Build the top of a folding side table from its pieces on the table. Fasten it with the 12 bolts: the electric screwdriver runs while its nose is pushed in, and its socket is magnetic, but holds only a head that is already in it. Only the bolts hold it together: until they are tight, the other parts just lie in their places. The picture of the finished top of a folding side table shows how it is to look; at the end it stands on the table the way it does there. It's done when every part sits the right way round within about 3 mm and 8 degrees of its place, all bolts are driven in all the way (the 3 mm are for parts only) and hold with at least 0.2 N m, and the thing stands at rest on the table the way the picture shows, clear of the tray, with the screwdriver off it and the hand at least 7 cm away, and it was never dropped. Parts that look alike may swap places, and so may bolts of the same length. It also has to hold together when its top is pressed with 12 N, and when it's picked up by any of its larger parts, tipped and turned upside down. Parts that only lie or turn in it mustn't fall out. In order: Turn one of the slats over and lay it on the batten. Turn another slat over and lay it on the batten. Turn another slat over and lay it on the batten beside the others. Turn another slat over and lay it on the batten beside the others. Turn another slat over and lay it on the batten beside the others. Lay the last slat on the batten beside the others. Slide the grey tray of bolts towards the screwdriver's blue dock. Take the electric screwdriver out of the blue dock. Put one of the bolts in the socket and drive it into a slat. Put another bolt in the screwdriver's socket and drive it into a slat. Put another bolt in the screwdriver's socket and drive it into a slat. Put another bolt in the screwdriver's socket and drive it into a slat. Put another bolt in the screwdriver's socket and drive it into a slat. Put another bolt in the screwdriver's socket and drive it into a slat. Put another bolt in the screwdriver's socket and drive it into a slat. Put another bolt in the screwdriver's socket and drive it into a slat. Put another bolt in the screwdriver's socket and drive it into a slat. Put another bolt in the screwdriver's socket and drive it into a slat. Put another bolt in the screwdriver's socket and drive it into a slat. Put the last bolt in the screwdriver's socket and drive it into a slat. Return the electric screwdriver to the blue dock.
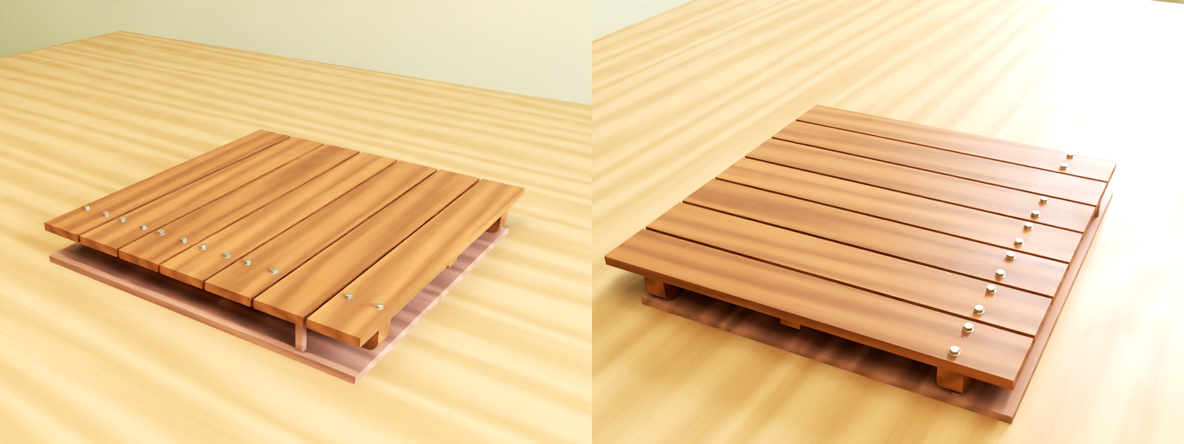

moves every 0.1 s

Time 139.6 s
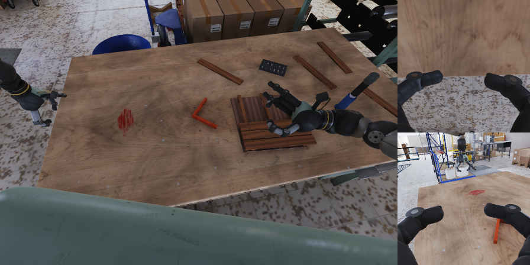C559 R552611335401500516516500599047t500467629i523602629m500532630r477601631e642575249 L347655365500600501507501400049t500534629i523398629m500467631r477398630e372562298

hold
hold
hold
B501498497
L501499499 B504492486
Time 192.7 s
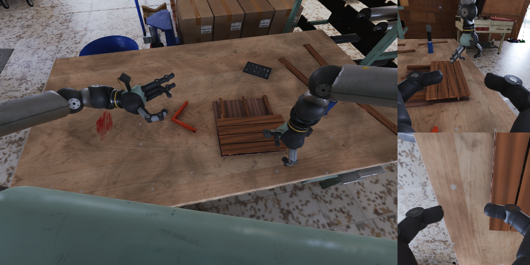C559 R577655321501599486491514599047t500467629i523601630m500532630r477601631e625550289 L478612345599500488488500401049t500534629i523400631m500468631r477397629e368575287

B507480501
B509472501
B511464500
B514457500
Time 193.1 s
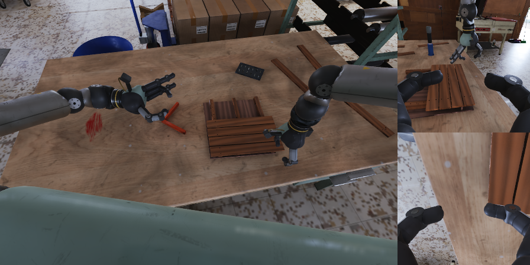C559 R577655321501599486491514599047t500467629i523601630m500532630r477601631e626550288 L478612345599500488488500401049t500534629i523400631m500468631r477397629e368575288

B516452501
B518446501
B519441501
B520438501
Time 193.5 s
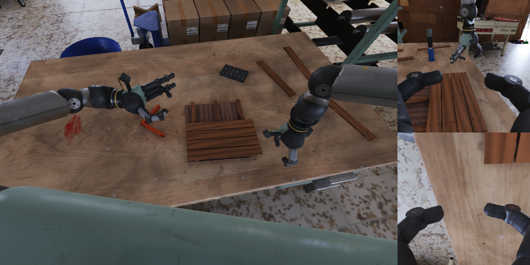C559 R576655321501599486491514599047t500467629i523601630m500532630r477601631e622550288 L478612345599500488488500401049t500534629i523400631m500468631r477397629e364575287

R501500499 B521435501
B522434501
B521434501
B521435501
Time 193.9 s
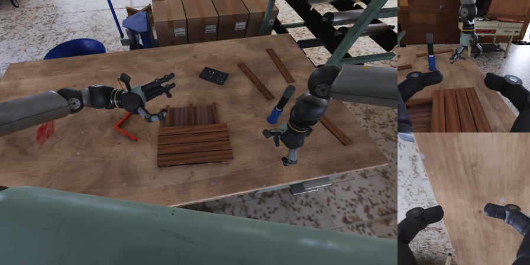C559 R576655321501599486491514599047t500467629i523601630m500532630r477601631e621550288 L478612345599500488488500401049t500534629i523400631m500468631r477397629e364575287

B520438501
B520441501
B518446501
B517449501
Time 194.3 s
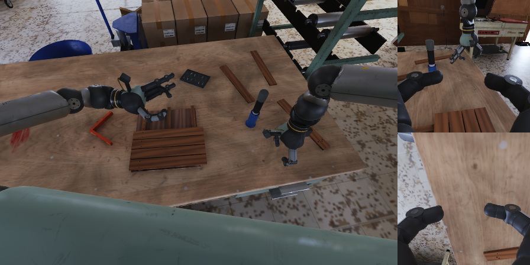C559 R576655321501599486491514599047t500467629i523601630m500532630r477601631e625550289 L477612345599500488488500401049t500534629i523400631m500468631r477397629e367575287

B514456501
B512462500
B509471500
B507479500
